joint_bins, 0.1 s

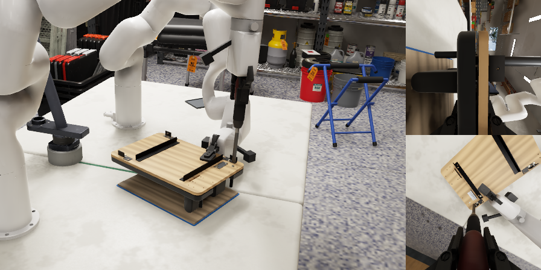R joints 7 21 36 84 -16 82 -165, 516 -14 288, 0 -8 -100, -50 87 -7, 34. L joints 8 40 7 121 93 83 -72, 448 -18 82, -14 -99 -2, -1 -2 100, 24. Camera 670 -1010 610, -22 89 -40, 96 26 5

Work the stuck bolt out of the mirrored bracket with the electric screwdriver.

127 128 128 128 129 129 127 139 128 128 128 128 128 128 128 1
